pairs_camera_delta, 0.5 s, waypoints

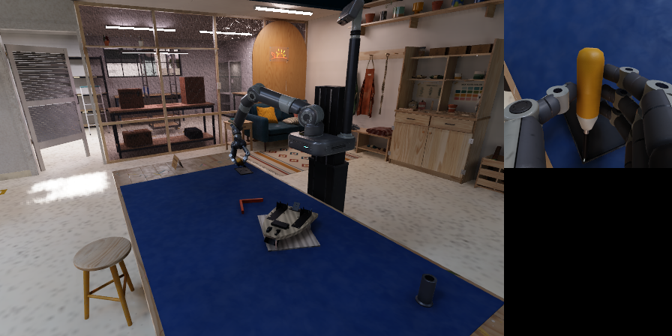R -80 -46 1964, 13 93 -33, -96 20 18, 28, tips 0 -26 174, 30 26 178, 0 26 178, -30 26 178. Base. Camera 690, -2 -94 -33

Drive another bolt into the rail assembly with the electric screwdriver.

position x=+2 y=-6 z=+0 rotation rx=+4.0 ry=+4.0 rz=+16.6 grip=-15 thumb thumb_x=+0 thumb_y=+22 thumb_z=-9 index index_x=+0 index_y=-13 index_z=-4 middle middle_x=+0 middle_y=-14 middle_z=-5 ring ring_x=+0 ring_y=-14 ring_z=-5 | base forward=+0 left=+0 turn_left=+0.0
